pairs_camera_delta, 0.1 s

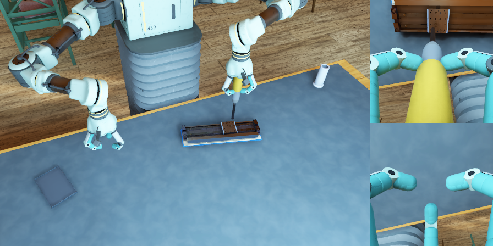R -262 72 1087, 1 68 73, -88 -34 33, 40, tips 0 -28 133, 24 14 132, -24 14 133. L 189 -117 1163, 3 68 73, -80 45 -39, 25, tips 0 21 132, 17 -10 132, -17 -11 132. Base. Camera 986, 0 -68 -73

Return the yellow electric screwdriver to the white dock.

R: position x=+0 y=+0 z=+0 rotation rx=-0.1 ry=+0.0 rz=+0.0 grip=-1 thumb thumb_x=+0 thumb_y=+0 thumb_z=+0 index index_x=+0 index_y=+0 index_z=+0 middle middle_x=+0 middle_y=+0 middle_z=+0 | L: position x=+30 y=-18 z=+7 rotation rx=+0.1 ry=-1.3 rz=-1.5 grip=-15 thumb thumb_x=+1 thumb_y=-14 thumb_z=-9 index index_x=-20 index_y=+13 index_z=-18 middle middle_x=+15 middle_y=+6 middle_z=-9 | base forward=+0 left=+0 turn_left=+0.0
